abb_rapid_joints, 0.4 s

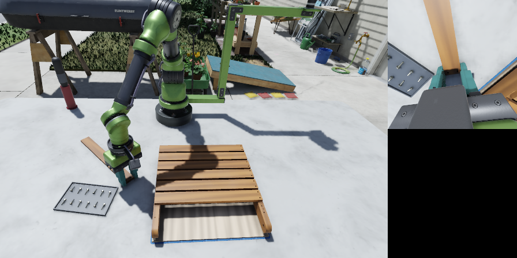R joints 2 35 -23 109 9 46 85, 378 -143 15, 0 1 -100, -70 71 0, 33. Camera 838 10 551, -80 8 -60, 7 100 5
MoveAbsJ [2.3,35.1,-23.0,109.3,9.0,46.3,85.2], vmax, fine, tool0;
g_MoveTo 32.8;

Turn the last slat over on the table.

MoveAbsJ [1.9,35.6,-23.2,109.3,9.0,45.8,85.8], vmax, fine, tool0;
g_MoveTo 47.8;
